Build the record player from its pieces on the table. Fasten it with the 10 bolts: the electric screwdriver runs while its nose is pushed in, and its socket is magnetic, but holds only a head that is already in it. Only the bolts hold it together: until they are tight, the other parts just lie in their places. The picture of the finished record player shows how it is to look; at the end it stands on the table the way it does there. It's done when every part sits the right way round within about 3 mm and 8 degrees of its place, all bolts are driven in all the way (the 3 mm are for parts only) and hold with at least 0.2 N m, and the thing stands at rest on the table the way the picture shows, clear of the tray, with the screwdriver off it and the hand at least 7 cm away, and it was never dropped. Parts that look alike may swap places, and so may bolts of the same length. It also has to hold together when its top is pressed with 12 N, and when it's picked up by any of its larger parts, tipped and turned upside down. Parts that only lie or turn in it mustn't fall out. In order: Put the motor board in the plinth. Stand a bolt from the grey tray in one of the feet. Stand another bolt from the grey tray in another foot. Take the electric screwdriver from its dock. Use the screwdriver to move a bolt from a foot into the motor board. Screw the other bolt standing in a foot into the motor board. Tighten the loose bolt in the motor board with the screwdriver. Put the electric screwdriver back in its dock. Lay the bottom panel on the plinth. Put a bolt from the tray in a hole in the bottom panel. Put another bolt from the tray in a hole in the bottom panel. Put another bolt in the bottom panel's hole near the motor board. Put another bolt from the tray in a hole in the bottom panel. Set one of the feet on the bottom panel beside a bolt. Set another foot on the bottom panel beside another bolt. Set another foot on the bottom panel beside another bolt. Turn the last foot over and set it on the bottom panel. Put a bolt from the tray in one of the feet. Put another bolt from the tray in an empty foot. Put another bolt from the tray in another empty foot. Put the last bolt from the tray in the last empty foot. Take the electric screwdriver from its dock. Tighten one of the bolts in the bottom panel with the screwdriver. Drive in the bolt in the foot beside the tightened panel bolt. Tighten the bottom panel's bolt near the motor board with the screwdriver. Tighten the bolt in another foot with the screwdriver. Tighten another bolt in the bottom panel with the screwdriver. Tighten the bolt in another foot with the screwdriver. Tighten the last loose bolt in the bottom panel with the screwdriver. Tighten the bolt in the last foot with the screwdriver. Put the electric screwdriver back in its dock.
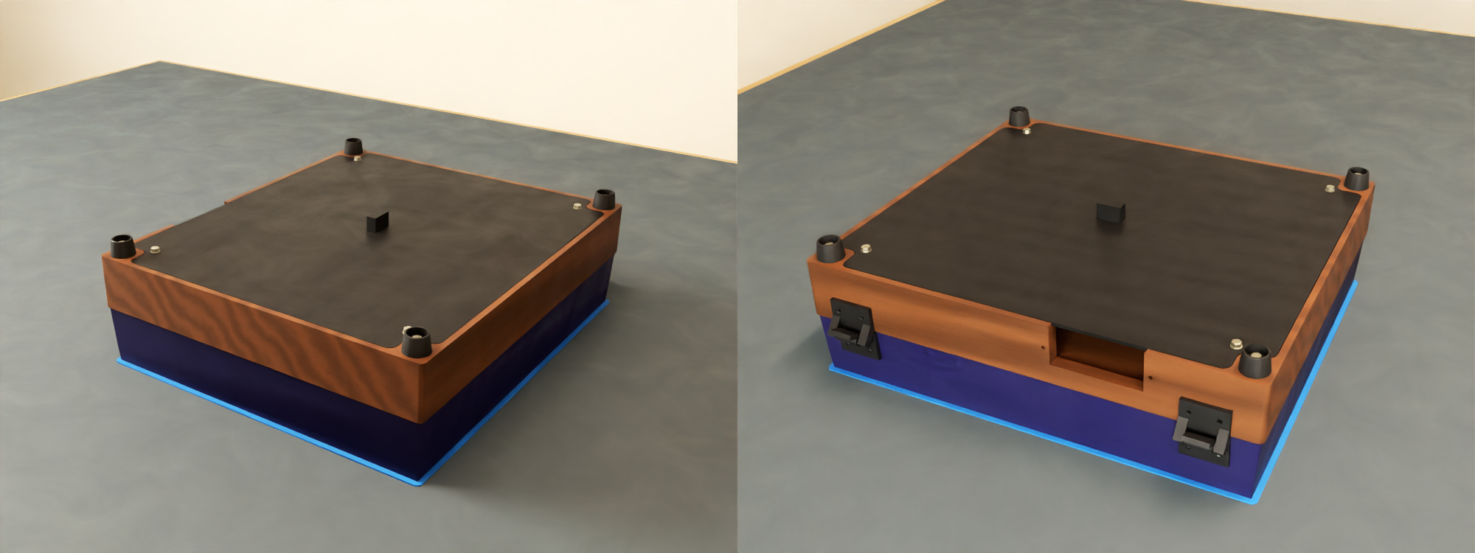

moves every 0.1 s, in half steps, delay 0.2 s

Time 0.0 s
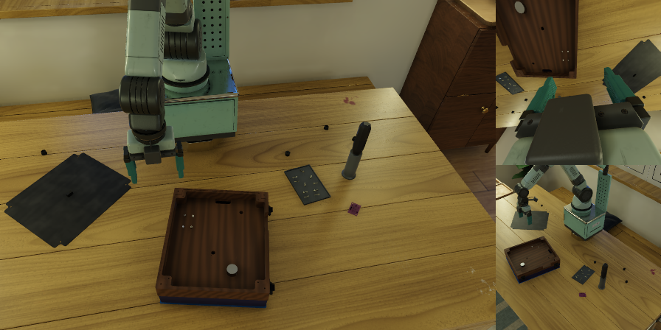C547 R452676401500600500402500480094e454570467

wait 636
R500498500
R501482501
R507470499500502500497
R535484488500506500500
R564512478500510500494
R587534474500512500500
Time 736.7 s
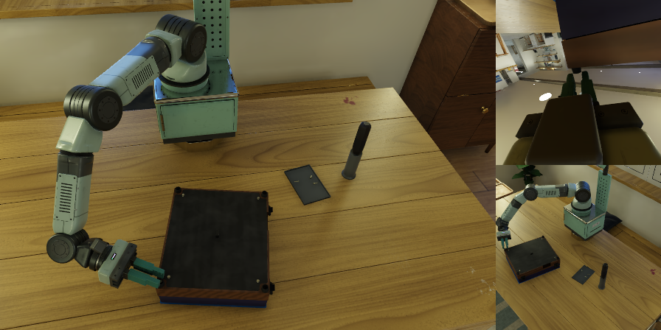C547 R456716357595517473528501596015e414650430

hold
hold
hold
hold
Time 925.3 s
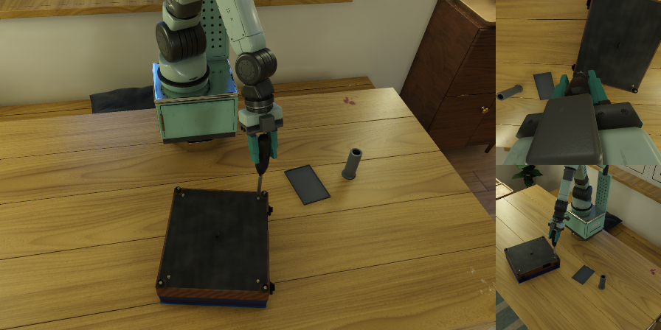C547 R515679420514593466408499460038e473564485

R500506500
R500506500
R500508500
R500506500
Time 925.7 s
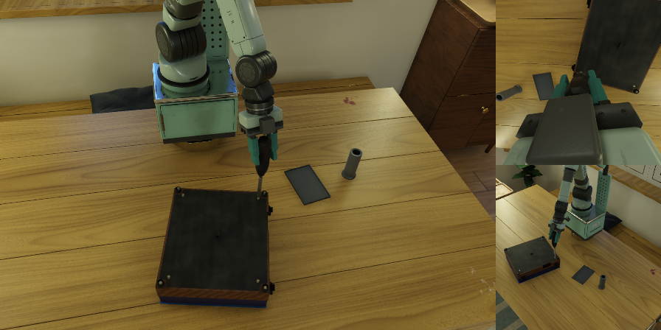C547 R515680420514593466408499461038e474565484

hold
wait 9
R501500501
R500504503497500500500
R500506503
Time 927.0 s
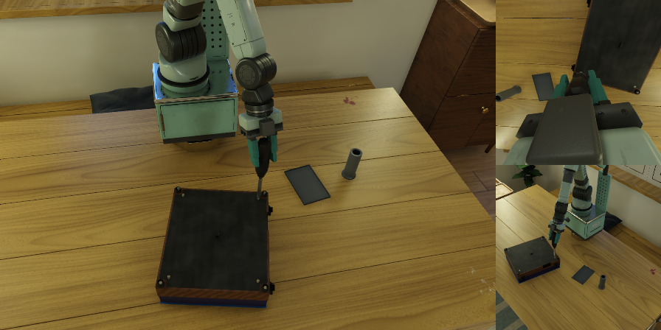C547 R515682420514593466408499460038e475565483

R500502503
hold
hold
hold
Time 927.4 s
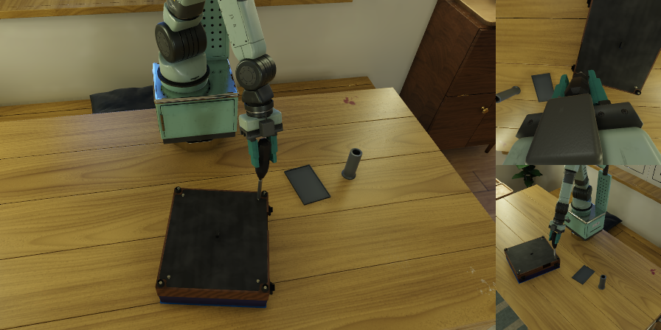C547 R515683421514593465408499461038e477565483

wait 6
R499498499
R499498496503500500500
hold
hold
hold
hold
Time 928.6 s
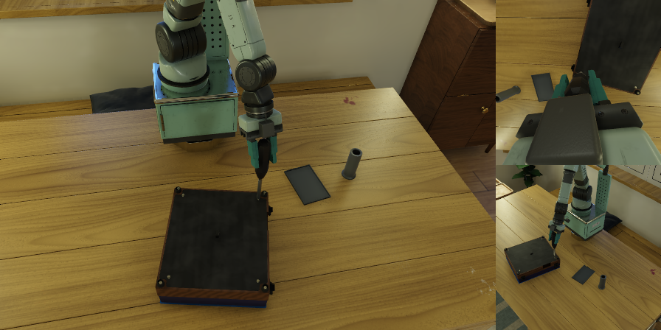C547 R515683420514593466408499461038e476566482

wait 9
R500500500
hold
R500500500
hold
R500500500
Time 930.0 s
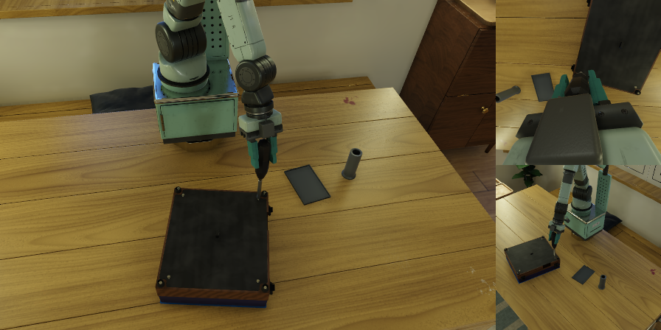C547 R515683420514593466408499460038e476566482

R500500500
hold
hold
hold
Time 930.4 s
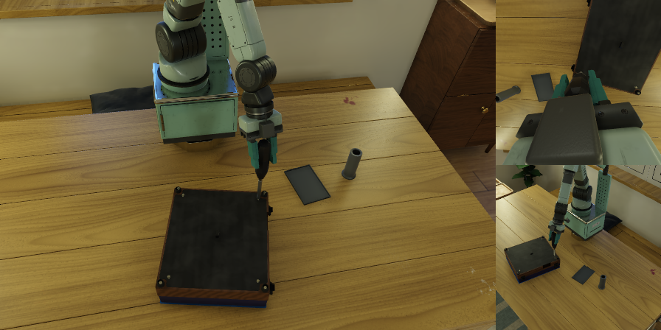C547 R515683420514593467408499460038e476566482

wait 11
R500504500
hold
R500506500
hold
hold
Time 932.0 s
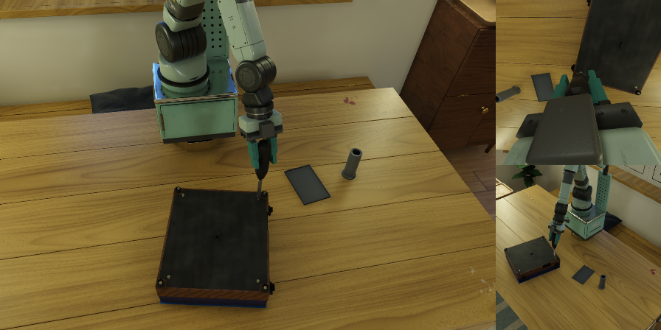C547 R515683420514593466408499460038e476566482

R500506500
hold
hold
hold
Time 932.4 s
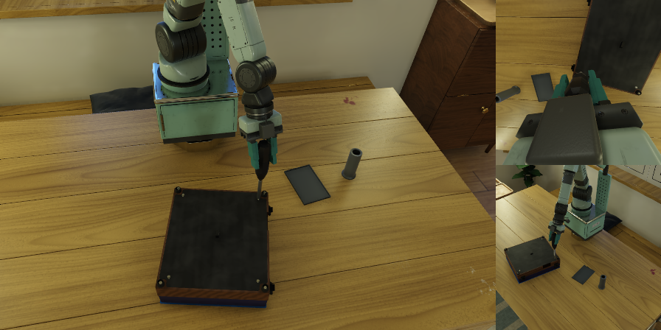C547 R515684420514593467408500460038e476566482

R499506499
hold
hold
R500504500
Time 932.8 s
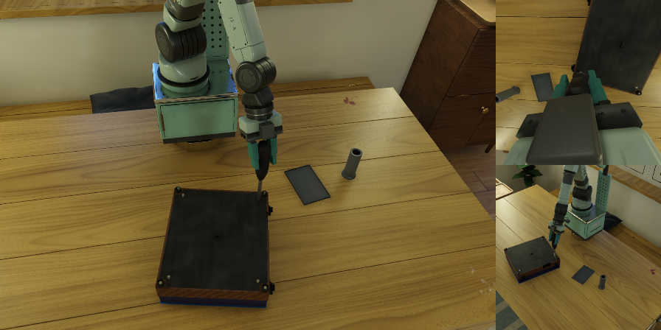C547 R515684420514593467408500460038e477566482

R500506500
hold
hold
hold
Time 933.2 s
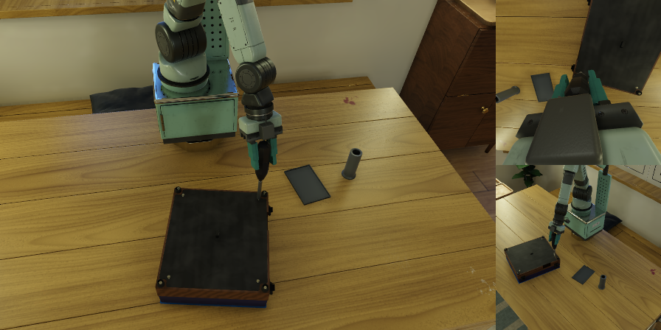C547 R515684420514593466408499460038e477566481

hold
hold
hold
Re514502504
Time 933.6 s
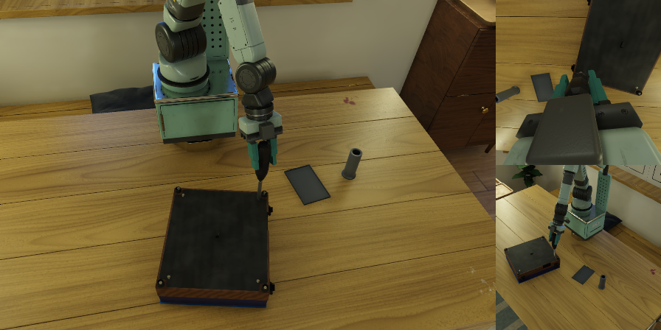C547 R515684420514593466408499460038e477566481

hold
hold
R500506500
hold
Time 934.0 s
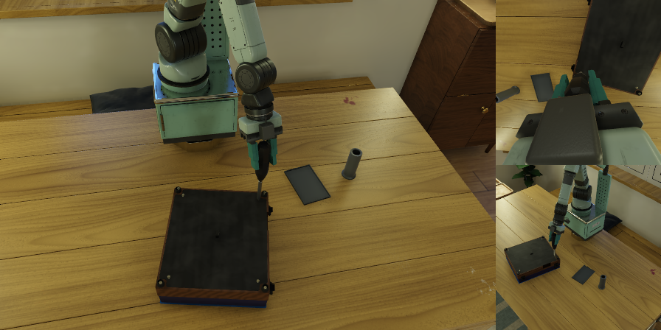C547 R515684420514593467408499460038e478566482

hold
R499506499
hold
hold
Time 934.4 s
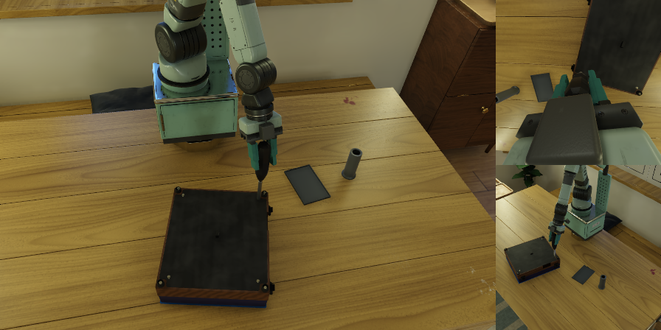C547 R515685420514593466408499460038e478566482

R500506500
hold
hold
R500506500
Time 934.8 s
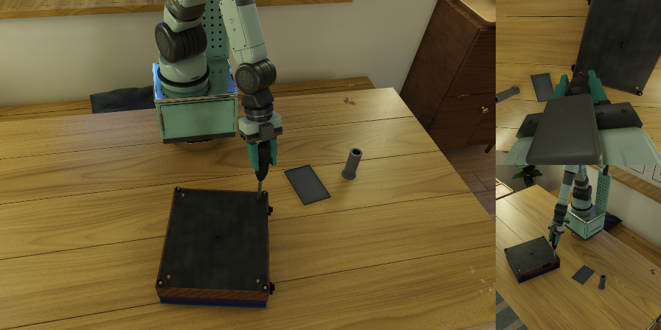C547 R515685420514593467408500461038e478566482

hold
hold
R499506499
hold
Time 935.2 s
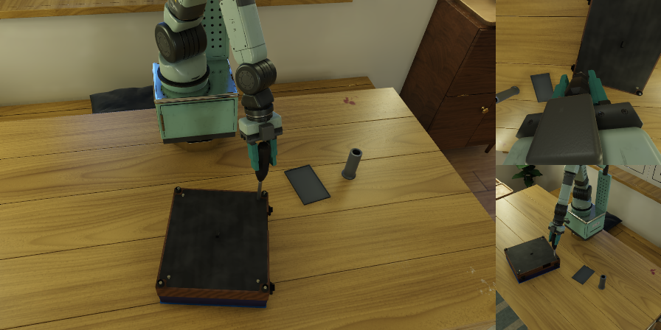C547 R515685420514593466408499460038e479567482

R500508500
R500506500
hold
hold
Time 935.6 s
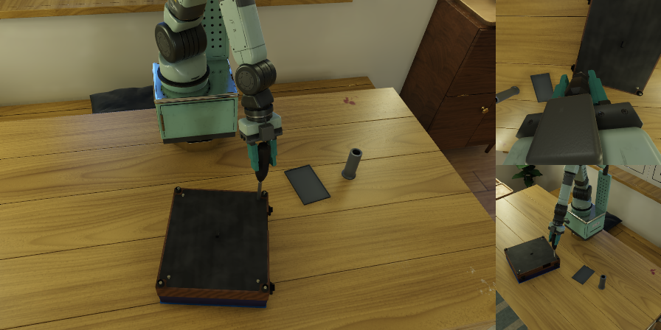C547 R515686420514593467408500461038e479567482

R500508500
hold
hold
R499504499
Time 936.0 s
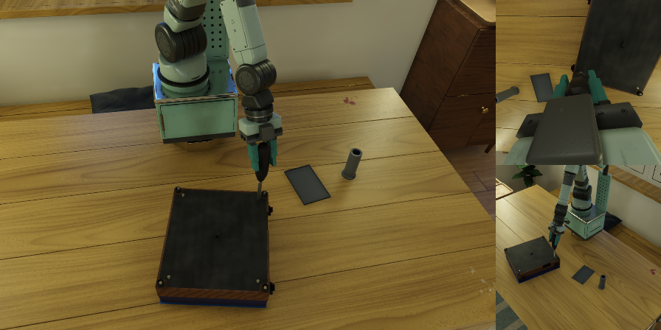C547 R515686420514593466408499461038e479567482

hold
R499506499
hold
hold
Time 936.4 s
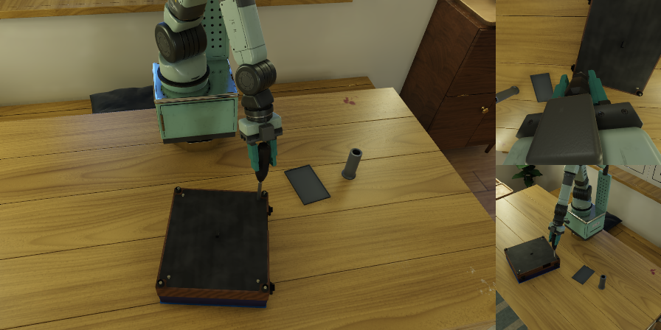C547 R516686420514593467409499460038e479567482

R500506500
hold
hold
hold
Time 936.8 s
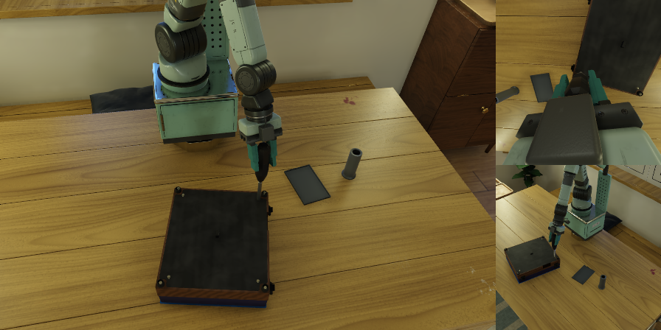C547 R515686420514593467408500460038e479567481

hold
hold
hold
R499508499
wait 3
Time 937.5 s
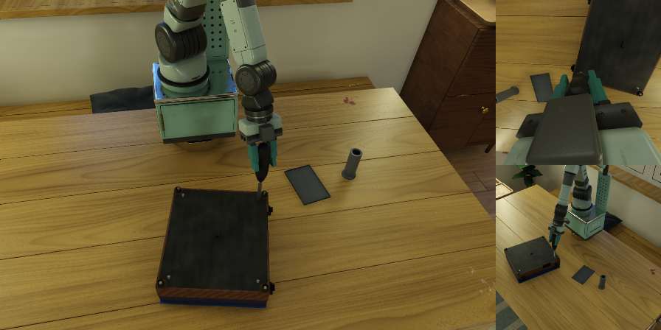C547 R516686420514593467408500460038e479567482

hold
Re518504505
hold
hold
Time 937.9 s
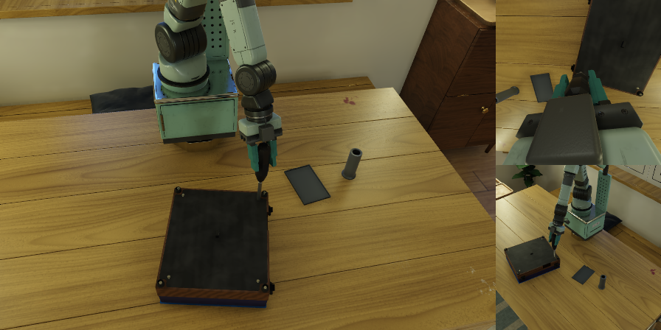C547 R515686420514593467408500460038e479567481

hold
hold
hold
hold
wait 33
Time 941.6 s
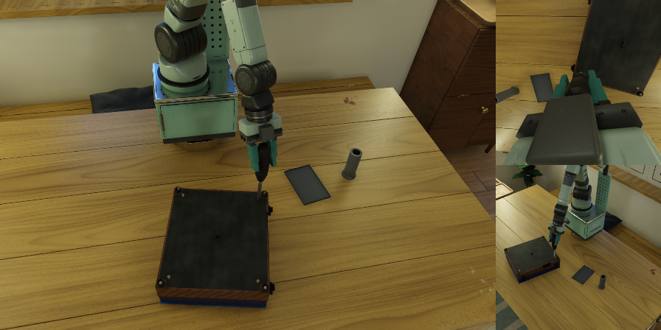C547 R516686420514593467408500460038e481567482

hold
hold
hold
hold
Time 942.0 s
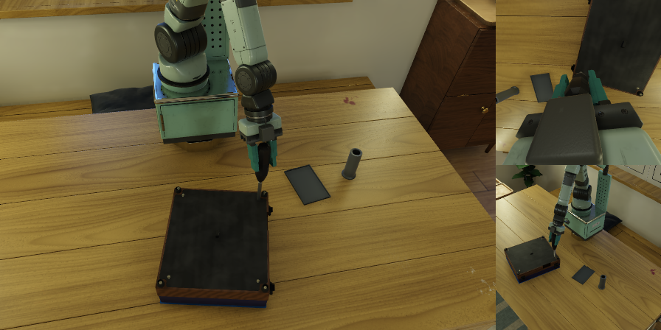C547 R516686420514593467408500460038e481567482

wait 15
R500498500
R500480500
R503462503
R509448508500498500500
R516448515497494500500
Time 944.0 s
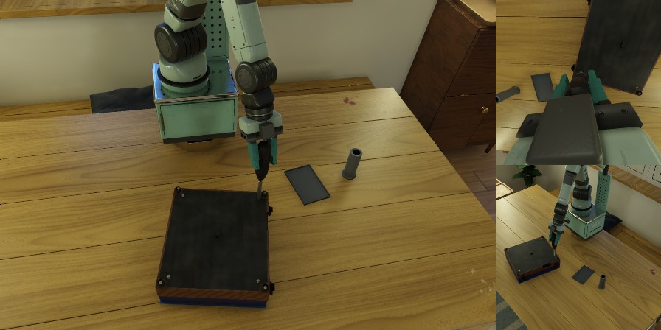C547 R516683420514593466408499461038e480566484

R521464521497492500500
R519484521500492500500
R511502512
R504510504
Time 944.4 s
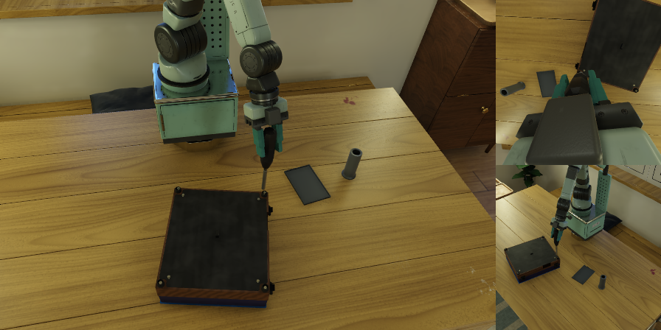C547 R519675424515593466410499457038e476563490

R501508501
hold
R500498500
hold
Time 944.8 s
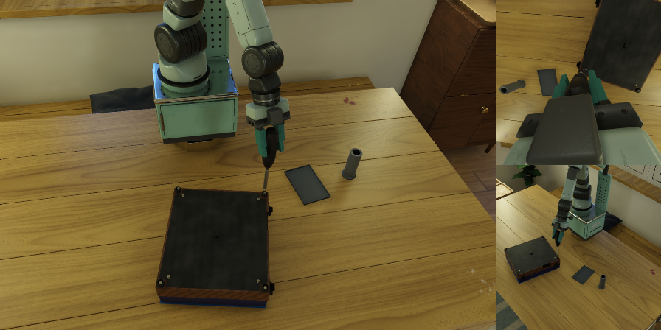C547 R520677425516593467410499456038e476564489

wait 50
R500500500
R500502500
R500506500
R500508500
R501508501
R501506501
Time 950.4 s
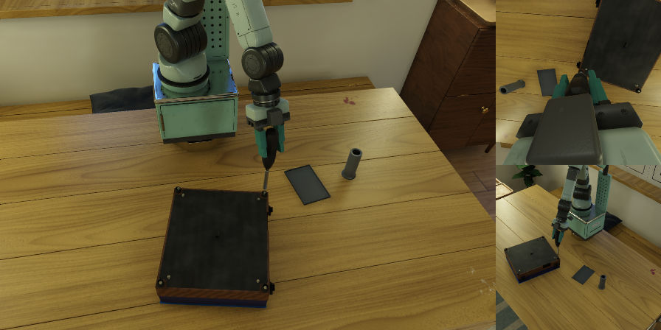C547 R520678425516593467410499456038e477564489

R500508500
R499508501
R499506501
hold
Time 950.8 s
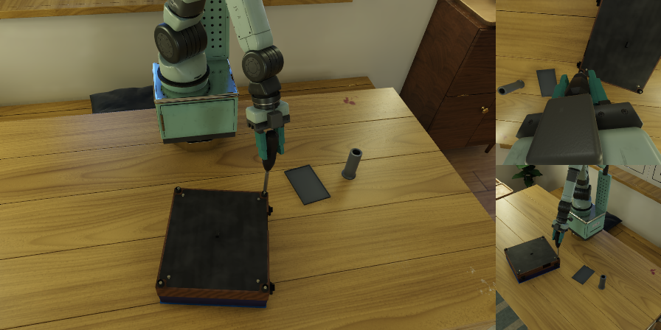C547 R520680425516593467410499456038e478564488

R500500500
hold
hold
hold
hold
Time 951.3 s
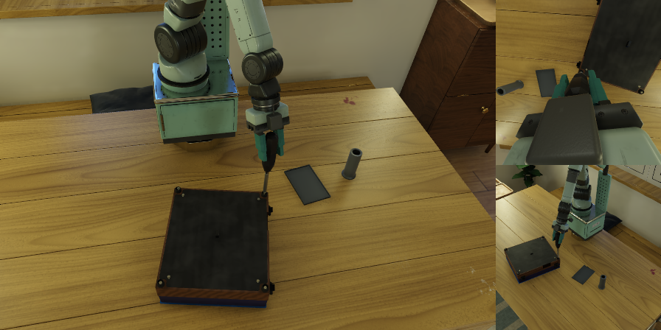C547 R520681425516593467410499456038e479565487

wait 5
R499500499
R499502496503500500500
hold
hold
hold
hold
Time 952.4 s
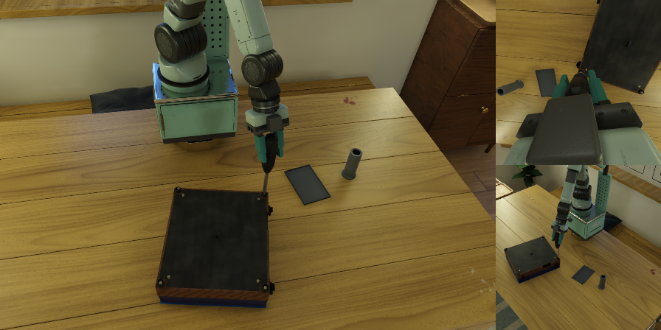C547 R520681424515593468410500456038e479565486

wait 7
R500500500
hold
R500500500
R500500500
R500502500
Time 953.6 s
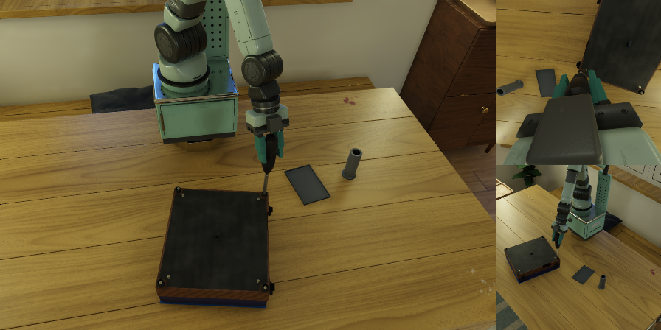C547 R520682424516593468410500456038e479565486

hold
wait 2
R500500500
hold
hold
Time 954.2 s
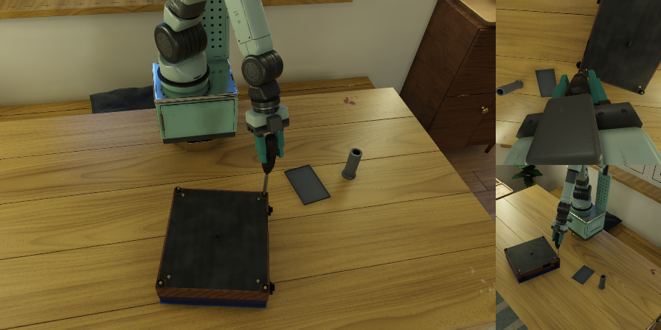C547 R520682424516593468410500456038e479565486

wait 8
R500502500
R500504500
R500506500
hold
hold
R500506500
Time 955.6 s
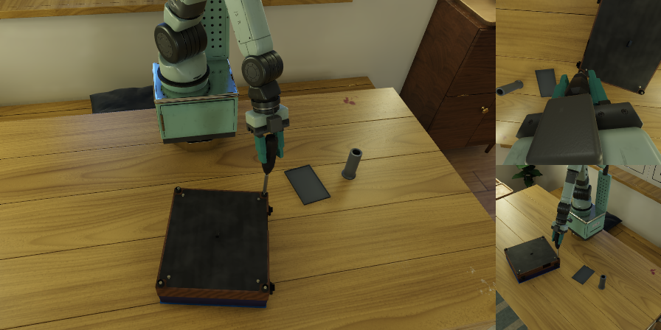C547 R520682424515593468410500456038e479565486

hold
hold
hold
R500506500
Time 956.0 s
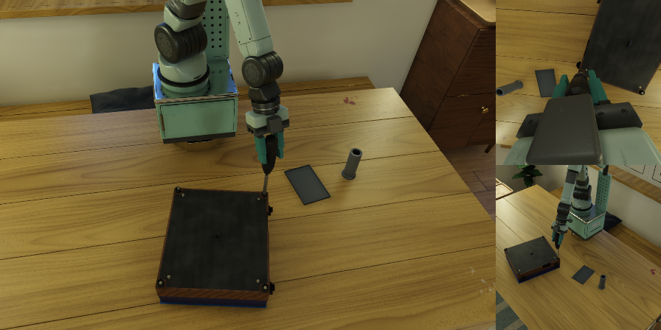C547 R520682424515593468410500456038e480565486

hold
hold
hold
R500506503
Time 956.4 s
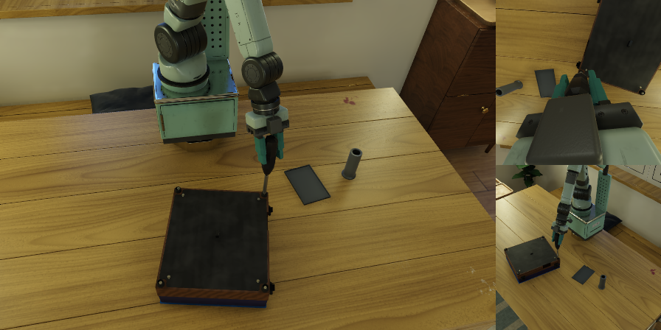C547 R520683424515593468410500456038e480566485

hold
hold
R500504500
hold
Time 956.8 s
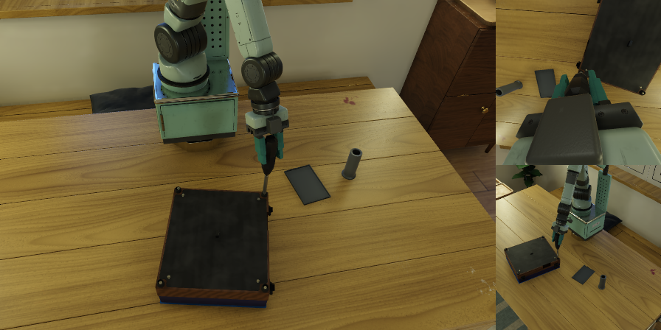C547 R520683424516593467410500456038e480566486

hold
hold
hold
hold
